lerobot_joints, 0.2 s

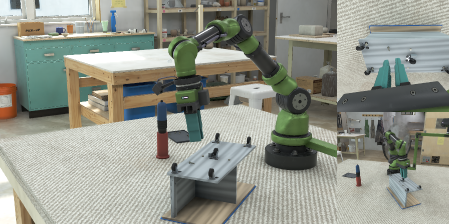R joints 13 39 46 72 -47 96 -135, 462 147 198, -9 14 -99, -71 -70 -3, 15. Camera 1087 1148 540, -47 -85 -23, -88 48 -2
{"j1.pos": 13.5, "j2.pos": 38.9, "j3.pos": 45.9, "j4.pos": 72.4, "j5.pos": -46.9, "j6.pos": 96.0, "j7.pos": -134.7, "grip.pos": 16}

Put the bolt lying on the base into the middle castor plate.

{"j1.pos": 12.8, "j2.pos": 46.8, "j3.pos": 45.1, "j4.pos": 66.0, "j5.pos": -46.1, "j6.pos": 100.6, "j7.pos": -140.1, "grip.pos": 13}
